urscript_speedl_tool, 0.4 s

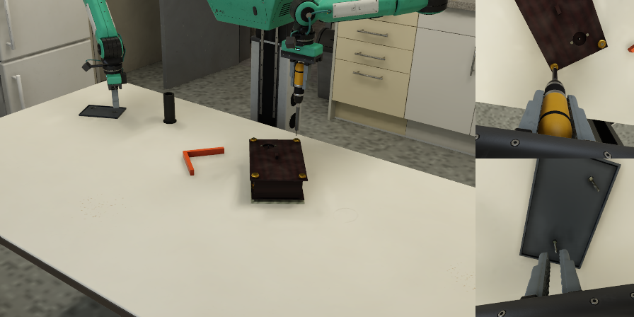R -437 821 2055, 0 100 0, -26 0 97, 14. L 184 596 1659, -1 100 -1, -80 0 60, 30. Base. Camera 860, 0 45 89, 100 -1 0

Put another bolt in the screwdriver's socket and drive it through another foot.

speedl(in_tool([0.003, 0.004, 0.046, 0.00, 0.00, 0.07]), a=5) # right
rq_move(223) # right
speedl(in_tool([-0.004, -0.001, 0.017, 0.00, 0.00, 0.00]), a=5) # left
rq_move(209) # left
set_base([0.000, 0.000, 0.000])
